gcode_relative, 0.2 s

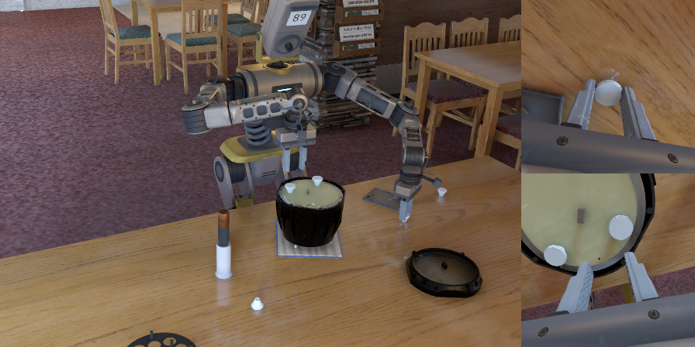R 414 -143 225, 0 1 -100, -12 -99 -1, 39. L 520 224 25, 0 0 -100, 47 -88 0, 31. Base. Camera 1805 -1008 991, -79 43 -44, 46 89 2

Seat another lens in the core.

T1 G91 G1 X-0.3 Y-0.9 Z0.0
T2 G91 G1 X0.0 Y0.3 Z0.8 A0.0 B0.0 C0.0 S20.8
